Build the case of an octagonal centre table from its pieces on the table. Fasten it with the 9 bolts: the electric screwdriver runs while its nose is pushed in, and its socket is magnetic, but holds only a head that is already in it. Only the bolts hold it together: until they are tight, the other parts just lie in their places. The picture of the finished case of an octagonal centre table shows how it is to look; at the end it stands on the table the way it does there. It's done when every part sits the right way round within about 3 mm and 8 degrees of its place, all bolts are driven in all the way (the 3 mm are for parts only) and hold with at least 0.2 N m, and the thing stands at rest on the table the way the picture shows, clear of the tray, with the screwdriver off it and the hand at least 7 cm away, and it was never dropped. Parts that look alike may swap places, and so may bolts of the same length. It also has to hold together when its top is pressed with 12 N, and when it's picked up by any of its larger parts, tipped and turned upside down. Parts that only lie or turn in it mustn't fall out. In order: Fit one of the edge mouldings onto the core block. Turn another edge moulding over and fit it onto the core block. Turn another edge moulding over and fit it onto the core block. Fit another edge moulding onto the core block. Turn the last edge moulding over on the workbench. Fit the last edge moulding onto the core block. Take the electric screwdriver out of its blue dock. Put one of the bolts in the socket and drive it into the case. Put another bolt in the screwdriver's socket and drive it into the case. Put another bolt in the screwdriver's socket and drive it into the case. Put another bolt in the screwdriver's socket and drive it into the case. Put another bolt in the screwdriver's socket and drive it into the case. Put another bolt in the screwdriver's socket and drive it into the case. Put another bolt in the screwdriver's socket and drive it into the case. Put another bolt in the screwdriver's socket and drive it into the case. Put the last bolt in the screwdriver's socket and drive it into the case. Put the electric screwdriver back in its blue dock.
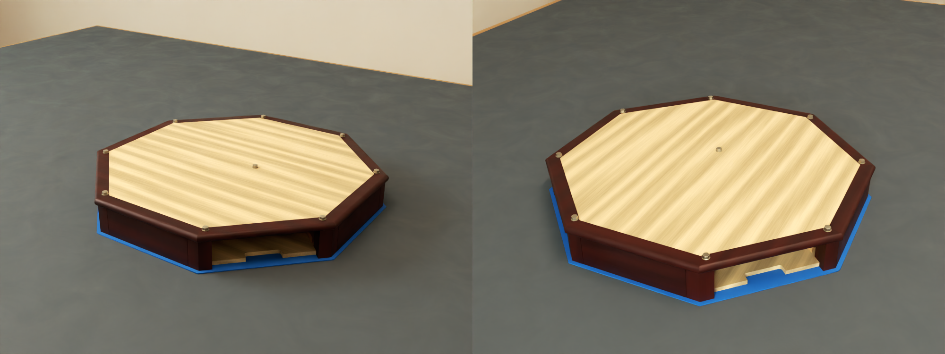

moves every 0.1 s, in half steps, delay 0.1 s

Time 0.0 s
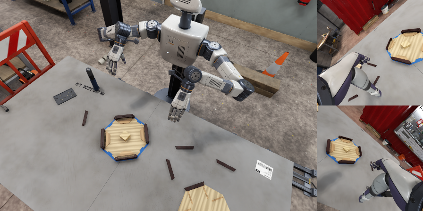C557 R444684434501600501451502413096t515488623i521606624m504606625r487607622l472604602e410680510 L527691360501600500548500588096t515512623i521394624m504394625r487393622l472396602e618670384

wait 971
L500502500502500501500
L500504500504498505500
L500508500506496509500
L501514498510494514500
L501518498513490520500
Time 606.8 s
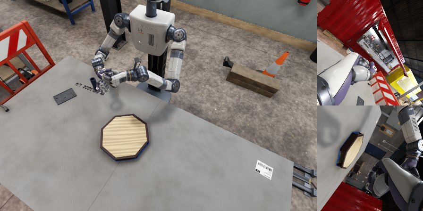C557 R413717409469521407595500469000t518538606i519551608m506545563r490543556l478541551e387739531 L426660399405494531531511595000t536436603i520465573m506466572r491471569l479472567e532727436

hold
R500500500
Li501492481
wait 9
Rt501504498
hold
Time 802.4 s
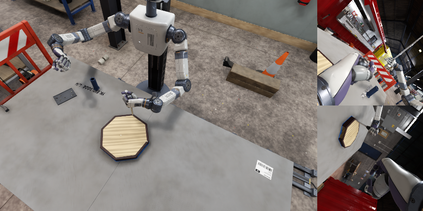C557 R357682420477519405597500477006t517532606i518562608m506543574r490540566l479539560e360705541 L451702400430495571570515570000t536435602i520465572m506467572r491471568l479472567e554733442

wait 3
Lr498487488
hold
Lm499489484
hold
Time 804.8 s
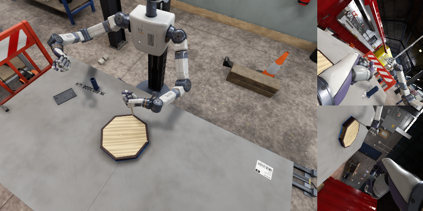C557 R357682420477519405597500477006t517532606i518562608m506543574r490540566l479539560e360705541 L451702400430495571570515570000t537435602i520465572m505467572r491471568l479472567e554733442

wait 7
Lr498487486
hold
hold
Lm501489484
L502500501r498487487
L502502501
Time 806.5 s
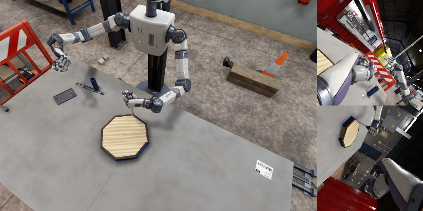C557 R357682420477519405597500477006t517532606i518562608m506543574r490540566l479539560e360705541 L451702400430495571570515570000t536435602i520465572m506467572r491472567l479472567e554733442

Li501492483
L500500500
Lr499487487
hold
hold
Lt498493495m499489484
Li502492483
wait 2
Lr498487487
hold
Lm500489484
Lt498493497
hold
L500502500
hold
Lt497493495
hold
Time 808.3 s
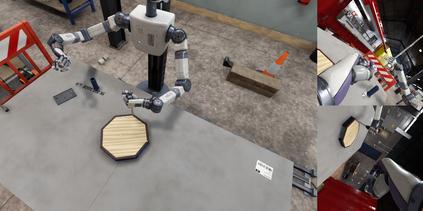C557 R357682420477519404597500477006t517532606i518562608m506543574r490540566l479539560e360705541 L451703400430495571570515570000t537435603i519465572m505467572r491471568l479472567e554734443

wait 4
Li503492482
hold
hold
hold
Lm500489484
hold
hold
Li502492482
Lr498487488
hold
hold
hold
Lr499487487
Lt497494497
hold
hold
Lr498488485
hold
hold
hold
Lr499488485
hold
hold
hold
Lt498493496
Lr498489484
hold
hold
hold
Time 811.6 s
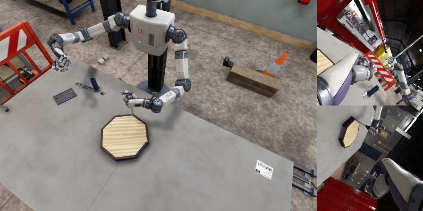C557 R357682420477519404597500477006t517532606i518562608m506543574r490540566l479539560e360705541 L451703400430495571570515570000t537434601i520465572m506467572r491471568l479472567e554734443

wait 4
Lt497493495r499487486
hold
hold
hold
Lr498487487
Ll498487480
hold
Lt497494497
hold
L501496498i501492483
L501494498
hold
L500496500l499487479
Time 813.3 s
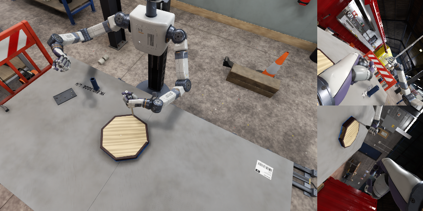C557 R357682420477519405597500477006t517532606i518562608m506543574r490540566l479539560e360705541 L451703400430495571570514570000t536435602i519465572m505467572r491471568l479472567e555733442

L500500500
L500504500
Li502492482
hold
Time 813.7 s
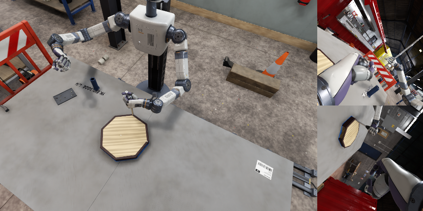C557 R357682420477519405597500477006t517532606i518562608m506543574r490540566l479539560e360705541 L451703400430495571570515570000t536435602i519465572m505467572r491471568l479472567e554734443

hold
L499498502
hold
hold
Lr499487487
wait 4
Li503492482
hold
L500500500
L501502498
L501504498
L500504500r498487487l498488479
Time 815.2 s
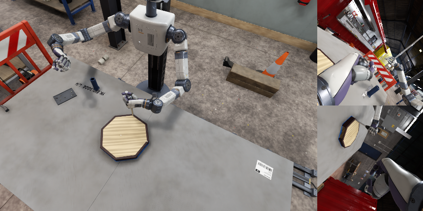C557 R357682420477519405597500477006t517532606i518562608m506543574r490540566l479539560e360705541 L451704399430495571570515570000t536435602i520465572m505467572r492471568l479472567e554734443

L500504500
L500504500
L500504500
hold
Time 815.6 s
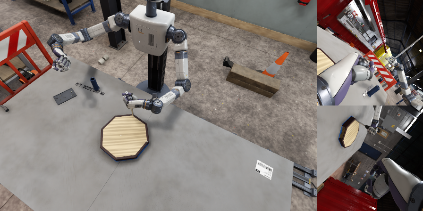C557 R357682420477519405597500477006t517532606i518562608m506543574r490540566l479539560e360705541 L451705399430495571570514570000t536435602i520465572m505467572r491471568l479472567e554734443

L501500503l499487479
hold
hold
L500500500
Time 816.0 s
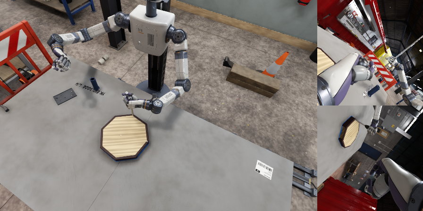C557 R357682420477519405597500477006t517532606i518562608m506543574r490540566l479539560e360705541 L451705400430495571570515570000t536435602i520465572m505467572r491471568l479472567e554734443

Li502492482
hold
hold
hold
Lr498487488
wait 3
Ll499488478
Lr499488486
hold
hold
Lr499488485
Lt498494496
hold
hold
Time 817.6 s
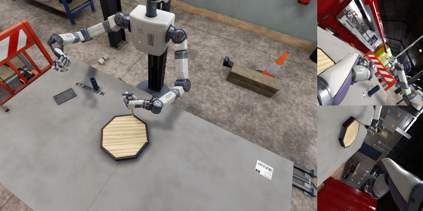C557 R357682420477519405597500477006t517532606i518562608m506543574r490540566l479539560e360705541 L451705400430495571570515570000t537435601i520465572m505467572r491471568l479472567e554734443

hold
hold
Lr498489485
Lt497495497
Lr498489484
Ll499487479
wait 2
Li502492483
hold
L501502498
L501506498
L500510500r499487486
L500514500
L498512499t497494497
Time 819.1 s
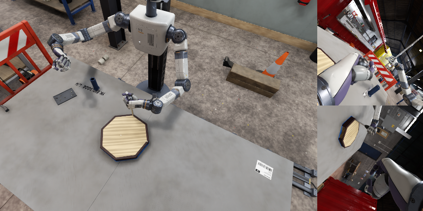C557 R357682420477519404597500477006t517532606i518562608m506543574r490540566l479539560e360705541 L451706400430495571570515570000t536435601i520465572m505467572r491472567l479472567e554734443

hold
Lr498487487
L501508498
L502510497
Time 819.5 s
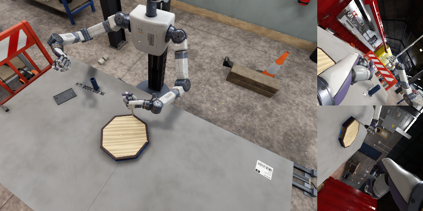C557 R357682420477519404597500477006t517532606i518562608m506543574r490540566l479539560e360705541 L451706400429496571570515570000t536435602i520465572m506467572r491472567l479472567e554734443

hold
L501510498
hold
hold
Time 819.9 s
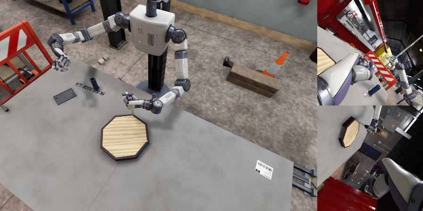C557 R357682420477519404597500477006t517532606i518562608m506543574r490540566l479539560e360705541 L451706400429496571570515570000t536435602i520465572m506467572r491471568l479472567e554735444

Lt498493496
L499510497
hold
hold
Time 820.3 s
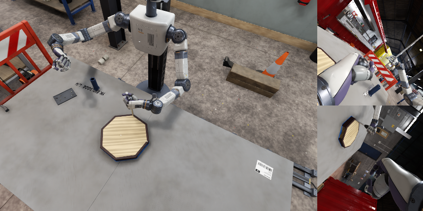C557 R357682420477519404597500477006t517532606i518562608m506543574r490540566l479539560e360705541 L451707400430496571570515570000t537435602i520465572m506467572r491471568l479472567e554735444

hold
hold
hold
L501510498l498487479
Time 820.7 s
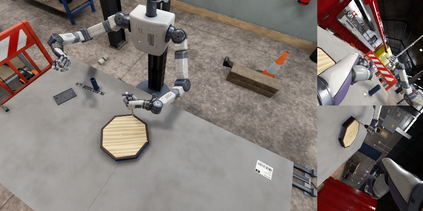C557 R357682420477519404597500477006t517532606i518562608m506543574r490540566l479539560e360705541 L451707400429496571570515570000t537435602i520465572m506467572r491471568l479472567e554735444

hold
Lr499487487
hold
L501510498
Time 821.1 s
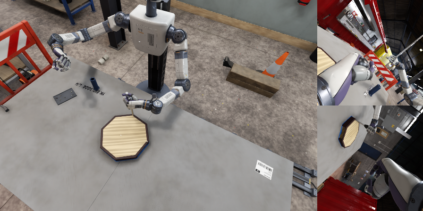C557 R357682420477519404597500477006t517532606i518562608m506543574r490540566l479539560e360705541 L451707400429496571570515570000t537435602i520465572m506467572r491471568l479472567e554735444

hold
hold
hold
L499510497r498487487
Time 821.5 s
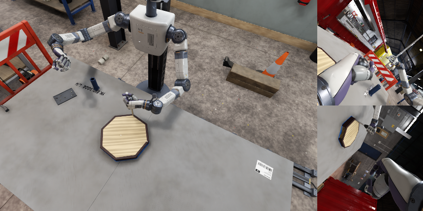C557 R357682420477519404597500477006t517532606i518562608m506543574r490540566l479539560e360705541 L451707400430496571570515570000t537435602i520465572m506467572r492471568l479472567e554735444

hold
L501510498
Lt497493496i501492482l499487479
hold
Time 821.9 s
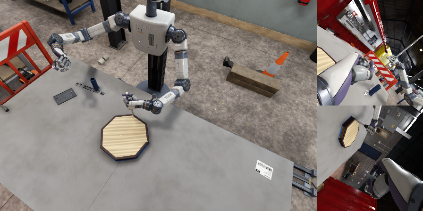C557 R357682420477519404597500477006t517532606i518562608m506543574r490540566l479539560e360705541 L451707400429496571570515570000t537435602i520465572m506467572r491471568l479472567e554735444

hold
hold
hold
hold
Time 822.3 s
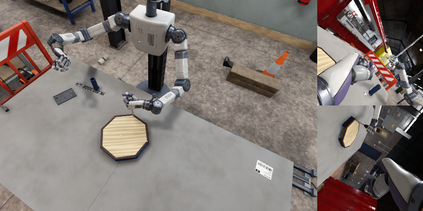C557 R357682420477519404597500477006t517532606i518562608m506543574r490540566l479539560e360705541 L451707400430496571570515570000t536435602i519465572m506467572r491471568l479472567e554735444

hold
hold
hold
hold
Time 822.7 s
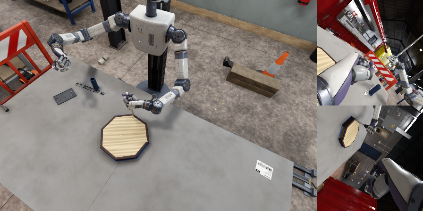C557 R357682420477519404597500477006t517532606i518562608m506543574r490540566l479539560e360705541 L451708400430496571570515570000t536435602i519465572m506467572r491471568l479472567e554735444

Li502492483
hold
hold
Lr498487487
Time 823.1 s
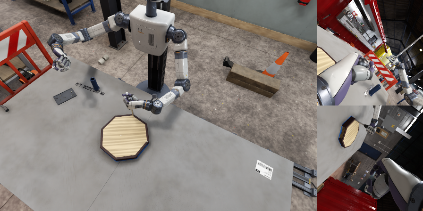C557 R357682420477519404597500477006t517532606i518562608m506543574r490540566l479539560e360705541 L451708400429496571569515570000t536435602i519465572m506466572r491471568l479472567e554735444

Ll498488479
hold
hold
hold
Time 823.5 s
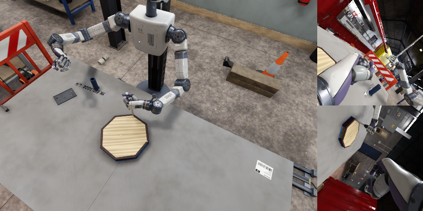C557 R357682420477519404597500477006t517532606i518562608m506543574r490540566l479539560e360705541 L451708400429496571569515570000t536435602i519465572m506466572r491471568l479472567e554735444

hold
hold
hold
hold
Ll499487479
hold
hold
hold
hold
hold
hold
Li502492482
hold
Lm499489484r499487487
hold
hold
Ll499488478
hold
Lm500489484
hold
hold
hold
hold
Lr498487487
hold
hold
hold
hold
hold
Li503492482
hold
hold
hold
hold
hold
hold
Li502492482
Ll498488478
hold
hold
hold
hold
Ll499487478
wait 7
Lm500489483
hold
hold
hold
hold
Li501492482
hold
R499504497501500498500 L499506497
R496516499505506492500 L501490498
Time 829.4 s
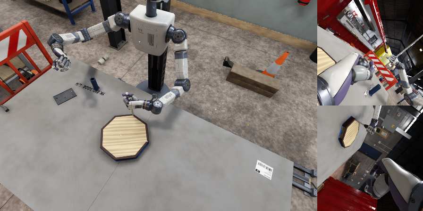C557 R357682420477519404597500477006t517532606i518562608m506543574r490540566l479539560e360705541 L451708400430496571570515570000t536435602i519465572m506467572r491471568l479472567e554735444

R490532501511514483500 L501466498
R486544503515520477500 L498434499
R485546505518522473500i500499500 L494402501t497494496e510464466
R484546506519522472500 L492388504
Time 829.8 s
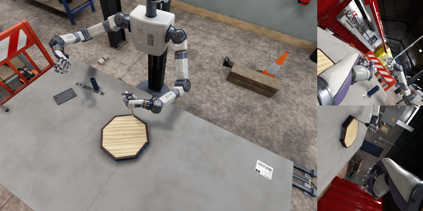C557 R355688420472527408595492469006t517532606i518562608m506543574r490540566l479539560e359705543 L451702399430495571570515570000t536435602i519465572m505467572r491471568l479472567e554733442

R482548505519524472500 L492384504i502492482
R482550502519524472500e495482518 L491380503
R483550503519524472500 L488380504
R482548505519522472500 L478386507
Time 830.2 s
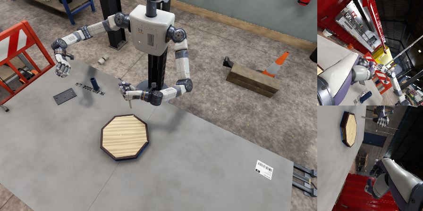C557 R352698421465545418585479452005t517532606i518561608m506543574r490540566l479539560e359702547 L449679400430495571570514570000t536435601i519465572m505467572r491471568l479472567e555724434

R481548504519522472500 L462400514500498500500e479446460
R478548505519524472500 L437434523
R478548505519524472500t500501501 L418468530
R478548505519524472500 L423492531
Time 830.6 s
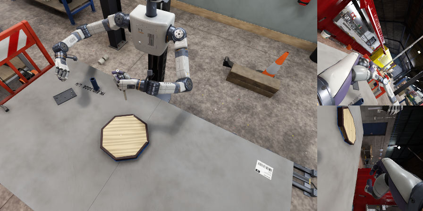C557 R348708422464562430572471437005t517532606i518561608m506543574r490540566l479539560e358700548 L442660402429494571569515571000t536435601i519465572m505467572r491471568l479472567e550714427

R479548503519522472500t500501500 L444498523
R479548503519522474500 L472500513i503492483
R479548503519522474500
R477548502519524472500
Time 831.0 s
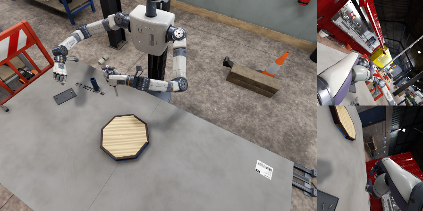C557 R343718423467577445555468423004t517533606i518561608m506543574r490540566l479539560e358700547 L430659407429494571569515571000t536435601i519465572m505467572r491471568l479472567e542713426

R476548504519524472500 L500498500
R478550505519524472500 Lm500489484
R478550505518522473500 Lt498494497
R478550505519524472500
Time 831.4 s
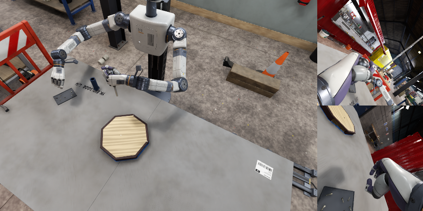C557 R339728424476588460535470411004t517533606i518561608m506543574r490540566l479539560e358702543 L430659407429494570569514571000t536435601i520465572m505467572r491471568l479472567e542713426

R478550505520524473500
R476550504520522473500
R476552504518522473500
R478552505518524473500
